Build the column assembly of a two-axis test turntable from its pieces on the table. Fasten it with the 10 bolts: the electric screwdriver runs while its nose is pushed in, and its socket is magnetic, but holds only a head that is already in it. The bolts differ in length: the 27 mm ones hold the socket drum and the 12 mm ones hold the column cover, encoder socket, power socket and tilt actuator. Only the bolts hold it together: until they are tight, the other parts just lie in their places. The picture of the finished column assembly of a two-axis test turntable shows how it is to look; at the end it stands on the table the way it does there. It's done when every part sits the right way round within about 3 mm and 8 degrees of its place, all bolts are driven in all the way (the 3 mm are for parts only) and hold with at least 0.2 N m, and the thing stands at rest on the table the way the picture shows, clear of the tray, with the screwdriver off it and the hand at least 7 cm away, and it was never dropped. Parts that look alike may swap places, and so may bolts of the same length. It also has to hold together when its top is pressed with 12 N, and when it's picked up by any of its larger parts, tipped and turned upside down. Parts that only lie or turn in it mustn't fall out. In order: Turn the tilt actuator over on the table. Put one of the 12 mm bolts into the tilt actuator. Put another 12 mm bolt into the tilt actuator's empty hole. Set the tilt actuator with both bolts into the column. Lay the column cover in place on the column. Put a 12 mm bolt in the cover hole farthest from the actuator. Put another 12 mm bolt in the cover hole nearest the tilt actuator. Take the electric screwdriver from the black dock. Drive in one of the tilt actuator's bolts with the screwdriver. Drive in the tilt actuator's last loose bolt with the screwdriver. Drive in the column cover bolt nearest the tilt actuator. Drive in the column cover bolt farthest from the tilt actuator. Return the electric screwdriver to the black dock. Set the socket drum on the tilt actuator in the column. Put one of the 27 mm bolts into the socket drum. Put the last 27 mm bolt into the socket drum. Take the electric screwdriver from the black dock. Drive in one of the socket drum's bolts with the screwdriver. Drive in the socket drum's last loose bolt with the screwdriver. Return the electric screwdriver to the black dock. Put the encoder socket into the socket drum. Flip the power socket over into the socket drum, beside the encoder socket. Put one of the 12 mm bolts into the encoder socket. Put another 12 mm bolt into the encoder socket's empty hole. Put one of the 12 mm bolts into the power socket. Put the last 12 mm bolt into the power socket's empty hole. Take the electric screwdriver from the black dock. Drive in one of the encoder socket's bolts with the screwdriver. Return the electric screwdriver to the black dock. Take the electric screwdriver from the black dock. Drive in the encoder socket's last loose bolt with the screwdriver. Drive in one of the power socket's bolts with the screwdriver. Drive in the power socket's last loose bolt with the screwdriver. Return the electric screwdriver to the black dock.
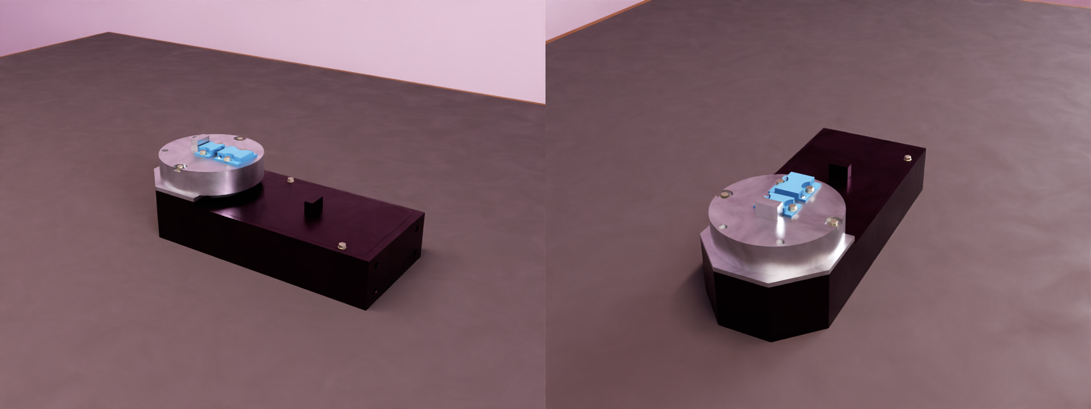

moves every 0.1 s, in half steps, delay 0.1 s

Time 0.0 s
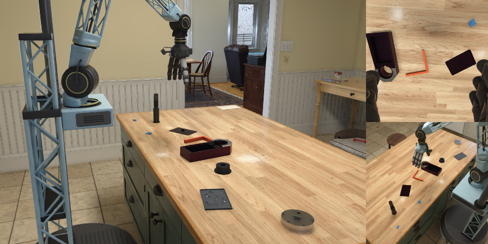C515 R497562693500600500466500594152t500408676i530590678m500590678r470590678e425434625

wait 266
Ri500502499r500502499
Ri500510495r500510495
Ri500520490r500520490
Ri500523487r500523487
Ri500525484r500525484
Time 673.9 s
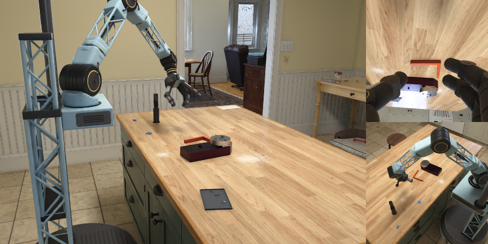C515 R495603739526586455586500551057t500456676i530536678m500536678r470625657e425467701

R445488579521474515500t500515496i500486497m500486497r500493506
R448488579521474515500t500502500i500503500m500503500r500499501
R451488580521472515500t500499501m500507501r500504496
R452486582520472518500i500509502m500509502
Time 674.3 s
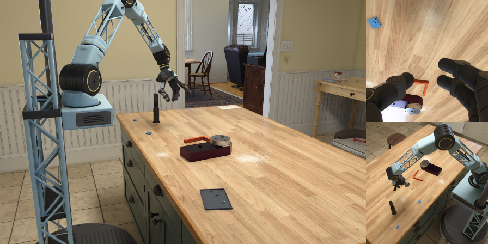C515 R483600757524593474574499567036t500467674i530526676m500527676r470620661e424462696

R450482583517474520500
R449480581515474521500
R447482582515474521500
R450482583516472523500
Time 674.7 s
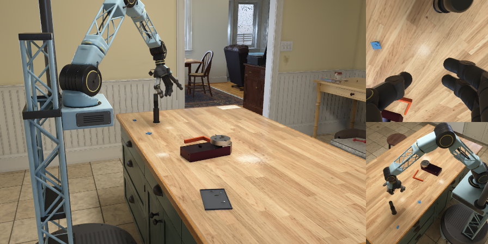C515 R472597775515598490559499581049t500463676i530535678m500535678r470624657e426462694

R456486577515474521500
R464490564513480518500
R471494548511486514500
R482494535508490509500
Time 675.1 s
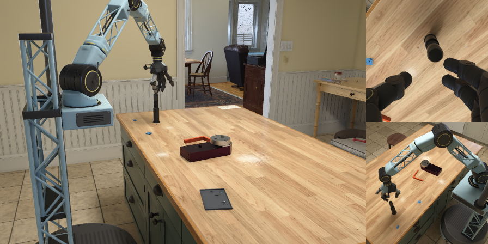C515 R462594791503600501544498590049t500463676i530535678m500535678r470624657e432465695

R490498518504494507500
hold
hold
hold
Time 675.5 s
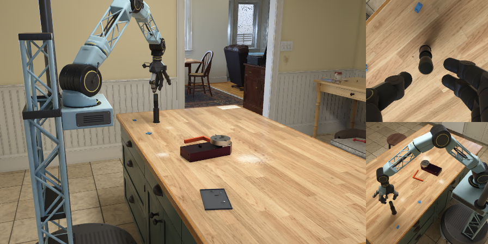C515 R459593796498600504539497592049t500463676i530535678m500535678r470624657e434466696

hold
hold
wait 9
R500506500
R502516499
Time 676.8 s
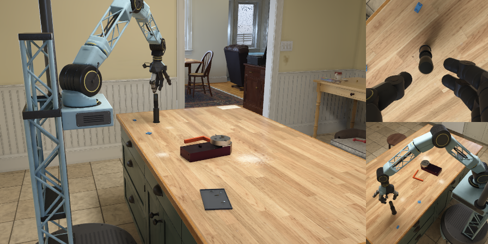C515 R459593796498600504539497592049t500463676i530535678m500535678r470624657e434466696

R502534499
R502546499
R497558499
R497564499
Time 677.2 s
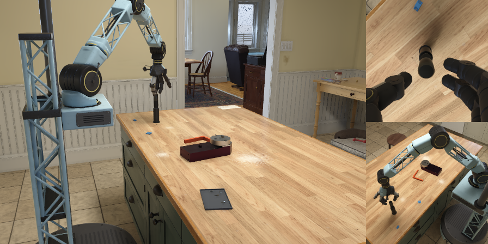C515 R459599796497600504539497592049t500463676i530535678m500535678r470624657e436469698

R497562499
R499554498
R500540500
R500526500
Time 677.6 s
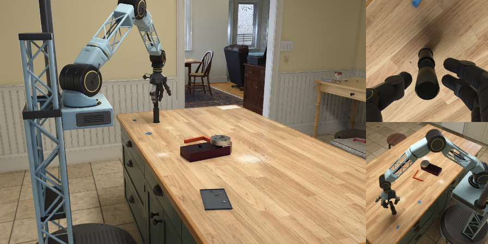C515 R459612796497600504539497592049t500463676i530535678m500535678r470624657e437474703

R500512500
hold
hold
hold
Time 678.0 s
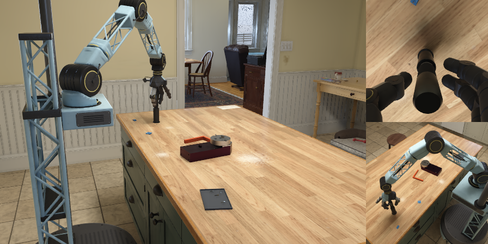C515 R459616796498600504539497592049t500463676i530535678m500535678r470624657e438476704

hold
Rt500501500i500499500m500499500
Rt500504500i500496500m500495500
Rt500505500i500495500
Rt500505500i500495500m500495500
Rt500505500i500495500m500495500
Rt500505500i500495500m500495500
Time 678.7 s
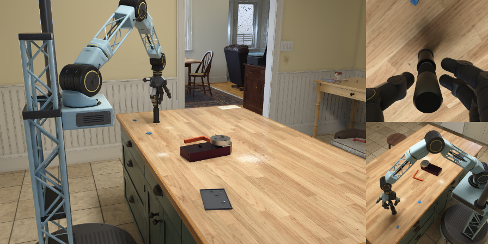C515 R459616796498600504539497592040t500467676i530530678m500530678r470624657e438476704

Rt500505500i500495500m500495500
Rt500505500i500495500m500495500
Rt500505500i500495500m500495500
Rt500504500i500495500m500495500
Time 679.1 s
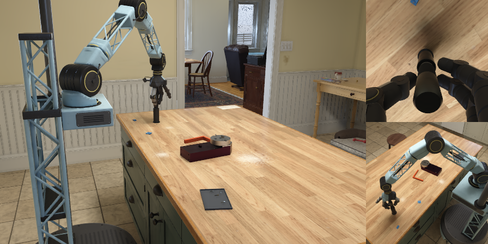C515 R459616796498600504539497592029t500473676i530525678m500525678r470624657e438476704

Rt500504500i500495500m500495500
Rt500499500i500495500m500495500
Rt500499500i500495500m500500499
Ri500495500m500500499
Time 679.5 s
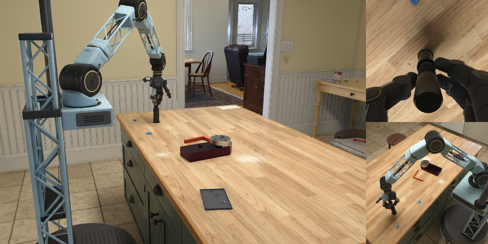C515 R459616796498600504539497592024t500474676i530519678m500521679r470624657e438476704

Ri500495500
Ri500495500
Ri500495500
Ri500495500
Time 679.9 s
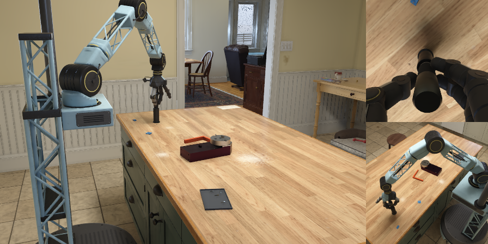C515 R459616796498600504539497592025t500473676i530514678m500522678r470624657e438476704

Rt500503499i500498499m500499500
Rt500511497i500493497m500493498r500498502
Rt500518494i500488494m500487496r500495504
Rt500521492i500485493m500484494r500493506
Rt500519492r500492506
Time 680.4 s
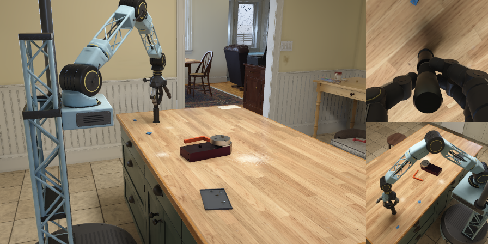C515 R459616796498600504539497592021t500476675i530512678m500521678r470623658e438476704

Rt500519492i500484493m500483494r500492506
Rr500492506
R500492500r500492505
R500484500r500492505
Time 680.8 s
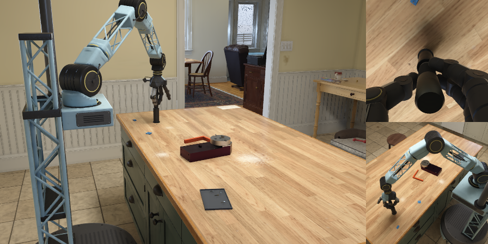C515 R459616796498600504539497592020t500477675i530511677m500521678r470614665e438476704

R502470499r500492505
R503458501r500493504
R500444500r500493504
R499434498r500493504
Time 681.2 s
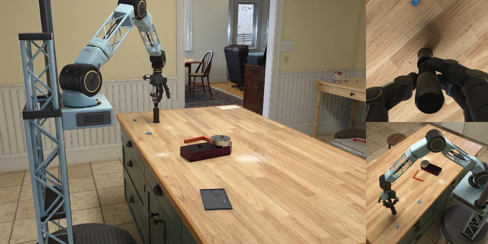C515 R459611796498600505539497592020t500477675i530511677m500520678r470604671e437474702

R500428500r500494503
R502428499r500494503
R503434501
R502444499
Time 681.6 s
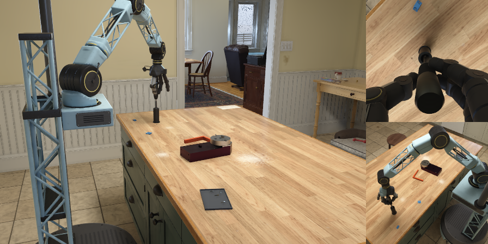C515 R459597796498600505539497592020t500477675i530511677m500520678r470597675e435468697

R500458500
R499472498
R499482498
hold
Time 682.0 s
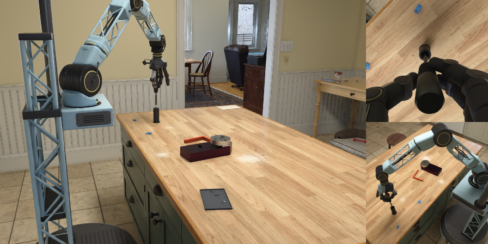C515 R459588796498600504539497592020t500477675i530511677m500520678r470595676e433464694

hold
hold
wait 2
Rt500518493i500485494
hold
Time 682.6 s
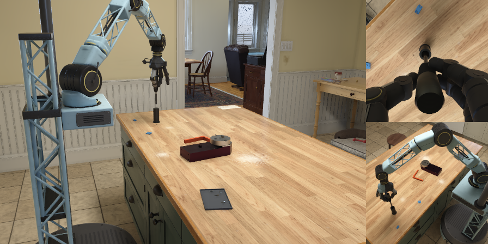C515 R459587796498600504539497592020t500477675i530511677m500520678r470595676e433464694

hold
hold
Ri500485493
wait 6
R503496493
R509494485500502500500
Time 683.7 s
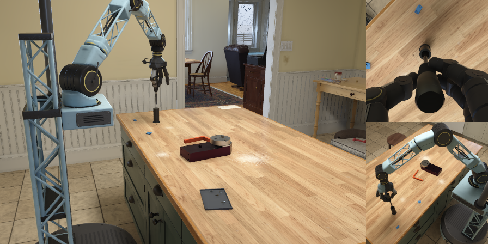C515 R459587796498600504539497592020t500477675i530511678m500520678r470595676e433464694

R519494470500506500500
R528496454500508500500m500483493
R539498438500510500500
R549498423500514500500
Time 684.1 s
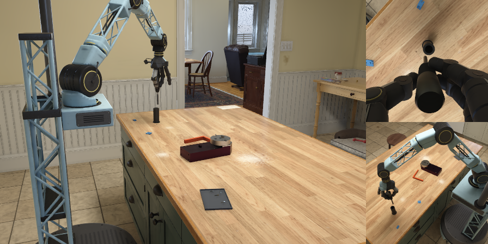C515 R463586790498600504542497591020t500477675i530511678m500520678r470595676e434461690

R552500414500516500500
R553502411500516500500
R551504412500516500500
R552506414498516501500
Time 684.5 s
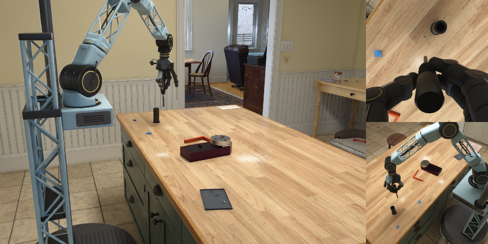C515 R473587773499600505552496585019t500477675i530511678m500520677r470595676e436455680

R554504413498516501500
R554502413500516500500
R554500413500516500500
R552500414500516500500
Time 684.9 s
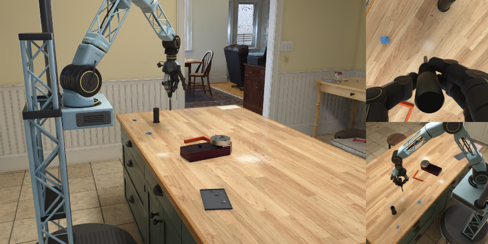C515 R485588755499600505562496579019t500477675i530510678m500520677r470595676e438450671

R553500415498516501500
R552498414498516501500
R551500412500516500500
R551502412500514500500
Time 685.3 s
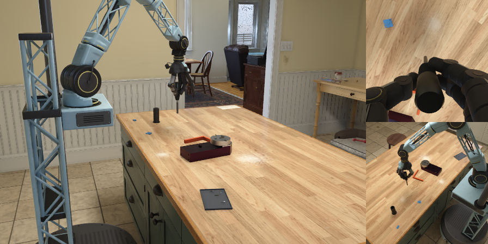C515 R496588737499600505570497571019t500477675i530510678m500520677r470595676e440447662

R555504410500514500500
R556504409497516499500
R555504410497516499500
R551504412500516500500
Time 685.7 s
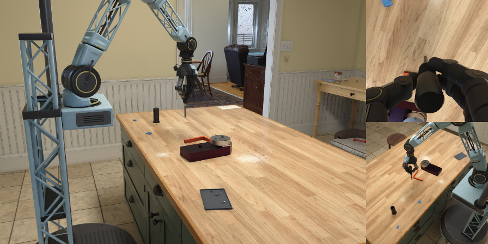C515 R507589718500600505578497563019t500477675i530510678m500520677r470595676e442445654

R553504411500516500500
R553502411500516500500
R551502412500516500500
R553502411500516500500
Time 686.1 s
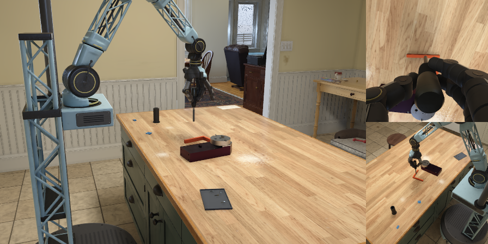C515 R518590699501600505585497553019t500477675i530510678m500520677r470595676e445445648

R553502411499516498500
R552502414499516498500
R548502414500516500500
R548502414500516500500
